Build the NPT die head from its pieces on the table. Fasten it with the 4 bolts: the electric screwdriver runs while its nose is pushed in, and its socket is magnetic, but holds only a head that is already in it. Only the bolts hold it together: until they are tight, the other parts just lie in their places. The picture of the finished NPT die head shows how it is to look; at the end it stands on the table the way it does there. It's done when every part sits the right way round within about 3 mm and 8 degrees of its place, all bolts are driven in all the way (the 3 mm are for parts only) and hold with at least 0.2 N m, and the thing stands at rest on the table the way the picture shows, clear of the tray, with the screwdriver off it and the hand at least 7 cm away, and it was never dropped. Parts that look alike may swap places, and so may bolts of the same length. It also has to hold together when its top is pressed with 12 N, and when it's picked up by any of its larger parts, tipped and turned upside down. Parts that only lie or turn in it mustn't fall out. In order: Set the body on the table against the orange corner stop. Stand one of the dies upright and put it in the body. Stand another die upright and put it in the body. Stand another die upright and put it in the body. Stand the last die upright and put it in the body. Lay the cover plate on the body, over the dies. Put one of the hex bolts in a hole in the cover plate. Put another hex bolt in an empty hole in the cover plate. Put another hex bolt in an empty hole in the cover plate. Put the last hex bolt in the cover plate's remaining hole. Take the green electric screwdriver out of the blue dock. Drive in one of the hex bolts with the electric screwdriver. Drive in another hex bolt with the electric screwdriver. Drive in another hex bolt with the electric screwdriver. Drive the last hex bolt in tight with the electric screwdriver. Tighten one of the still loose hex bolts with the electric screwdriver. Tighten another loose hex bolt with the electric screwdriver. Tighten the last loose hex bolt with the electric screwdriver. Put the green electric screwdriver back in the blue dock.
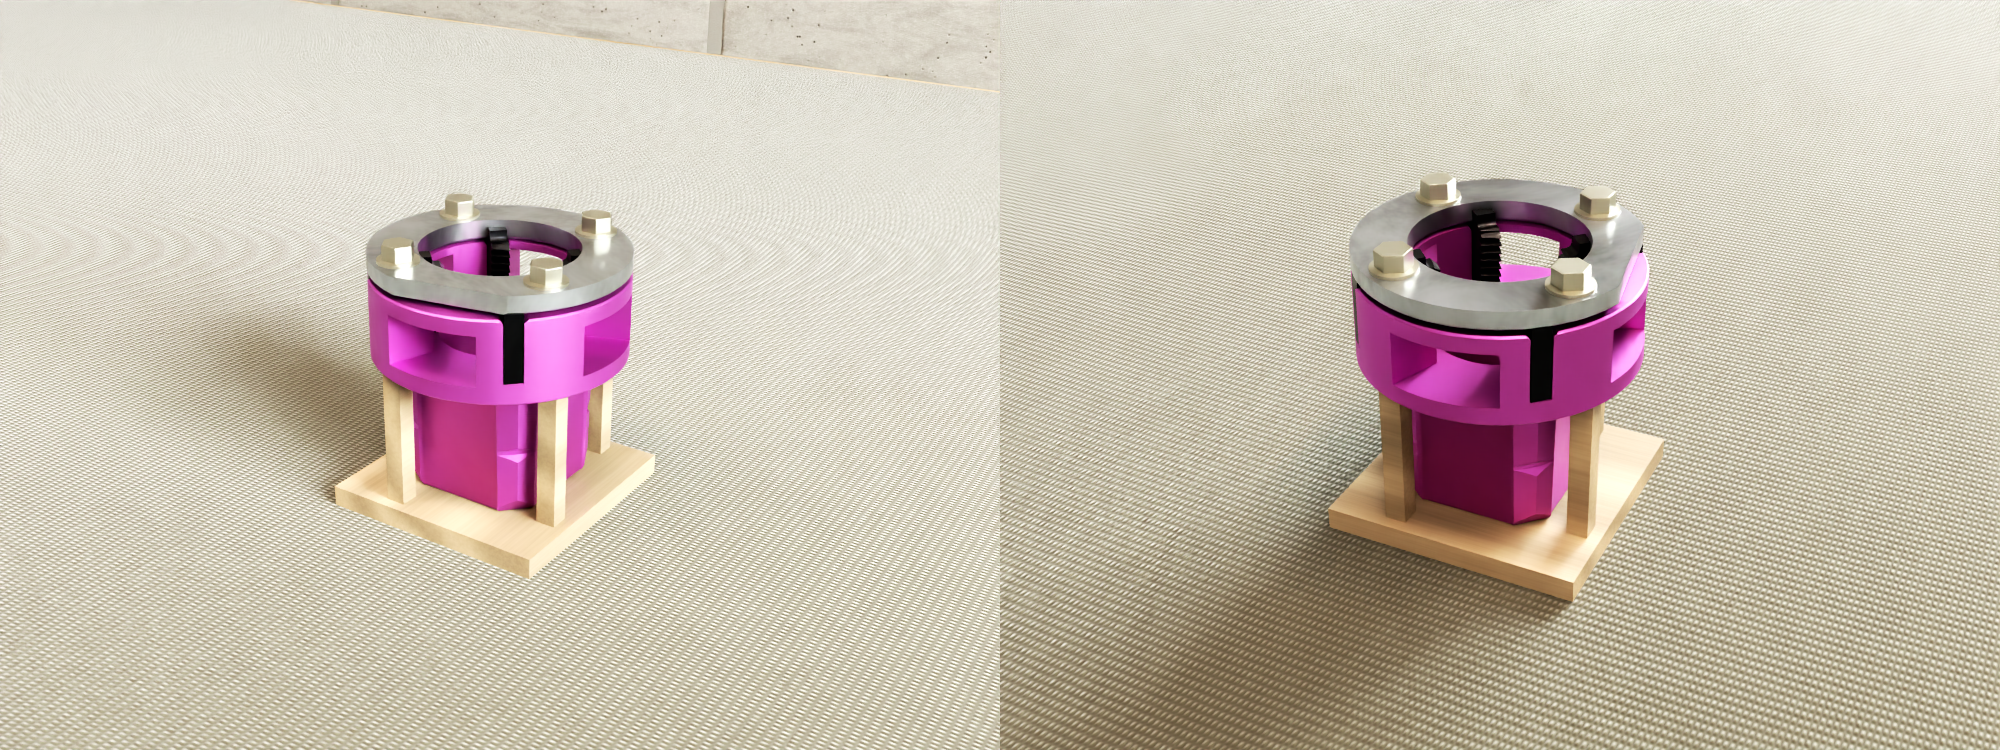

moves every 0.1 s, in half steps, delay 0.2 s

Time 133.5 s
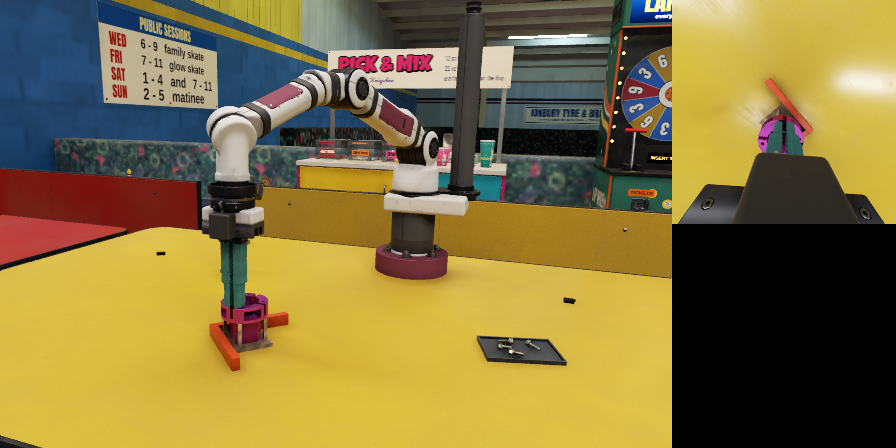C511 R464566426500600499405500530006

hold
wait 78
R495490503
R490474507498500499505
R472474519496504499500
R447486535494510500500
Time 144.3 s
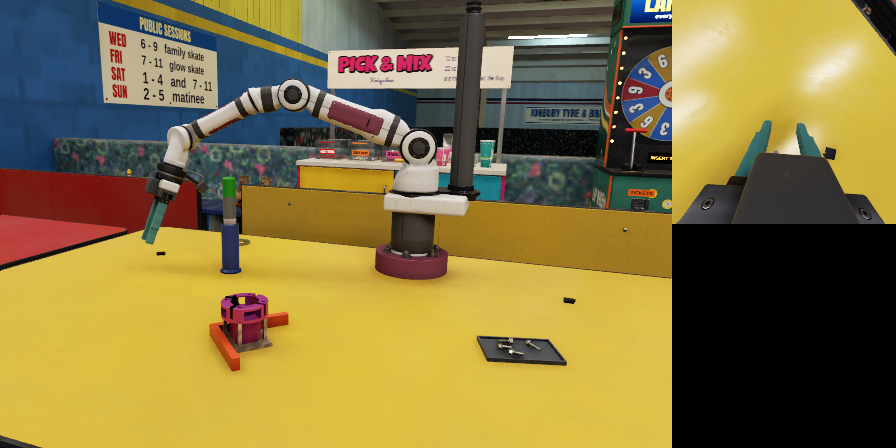C511 R391569534469593479449502586037

R499516579502514507500
R499524556503510505500
R498530529501506502500
R499524510
hold
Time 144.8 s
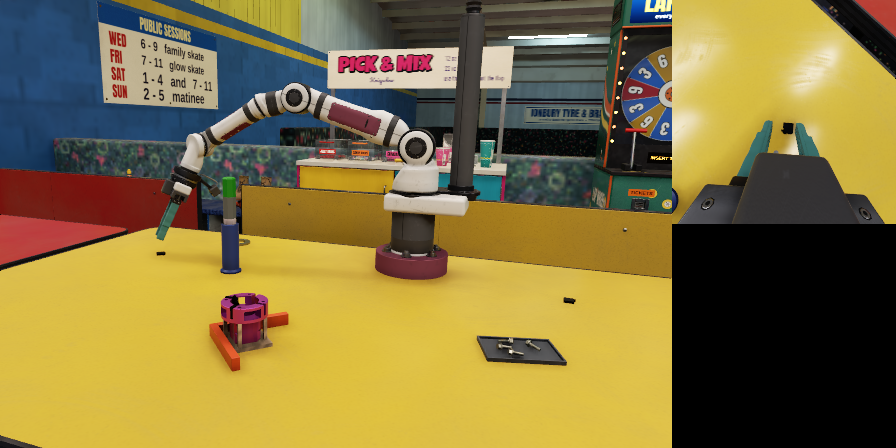C511 R390573557460590484462500592034

hold
hold
hold
R500500500
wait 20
R500502500
R500512500
R501522498
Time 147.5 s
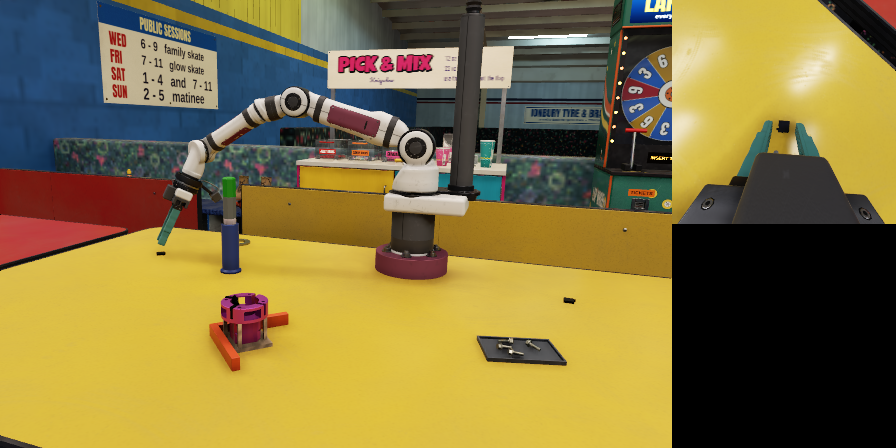C511 R390576558460590485462499593034

R501528498
R500528500
R500518500
R500508500
hold
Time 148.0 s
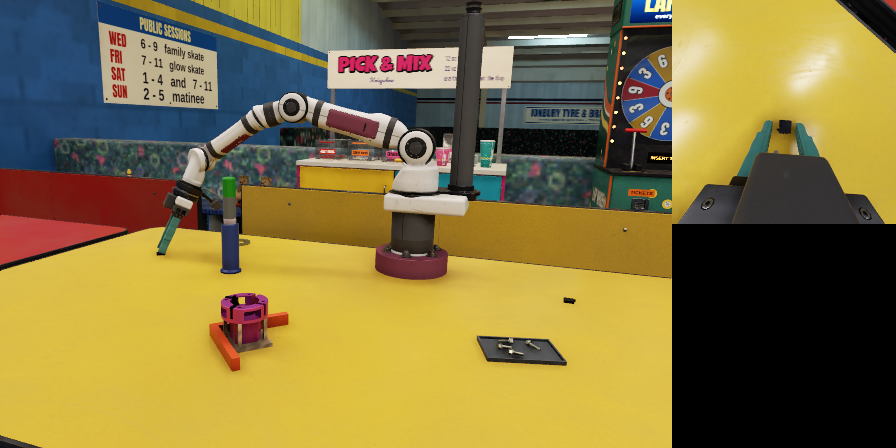C511 R390581558460590484462499593034

hold
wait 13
R500502500500498500496
hold
hold
hold
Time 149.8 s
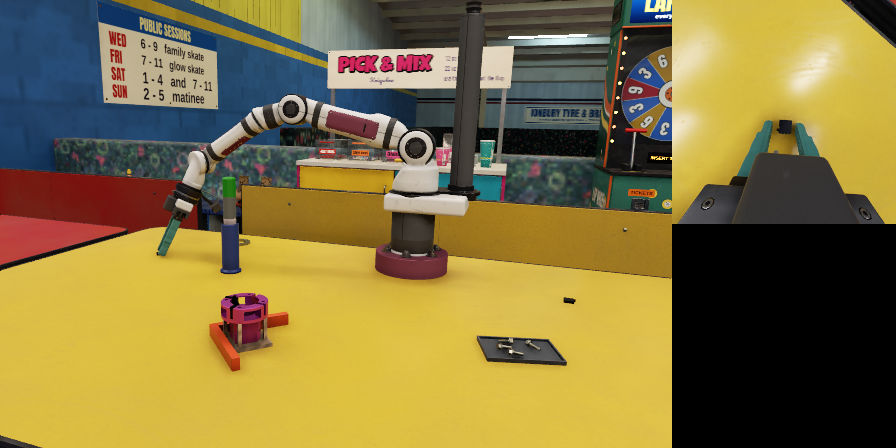C511 R390582558460590484462499592034

R499502502500500500496
hold
R499502502500502500496
hold
R500502500502500501496
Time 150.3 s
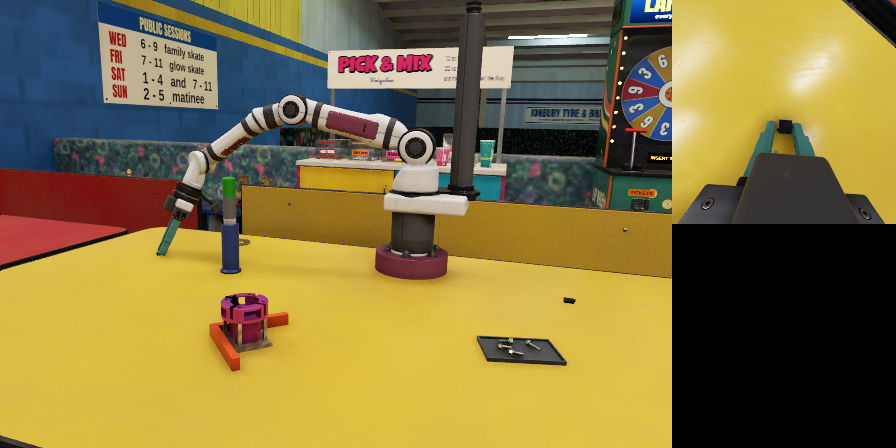C511 R390582558460590484461500592026

hold
R500502500501500498496
hold
R500502500500500500500
R500502500500500500505
